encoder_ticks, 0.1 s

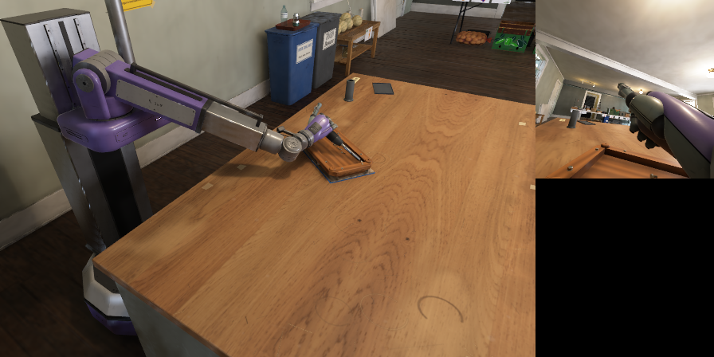R joints -26 69 174 109 -60 -91, 609 492 92, -13 87 -47, 45 47 76, 0, tips 65 95 79, 22 36 73, 5 35 75, -11 33 75, -28 44 78. Torso joints 595. Base. Camera 1123 -619 698, -47 67 -58, 83 56 -2
1758,2828,174,3292,1360,1009,0,65,95,79,22,36,73,5,35,75,-11,33,75,-28,44,78,595,0,0,2048

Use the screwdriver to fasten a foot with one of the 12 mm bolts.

1747,2829,175,3314,1399,996,0,65,95,79,22,36,68,5,36,71,-11,33,71,-28,44,76,595,0,0,2048
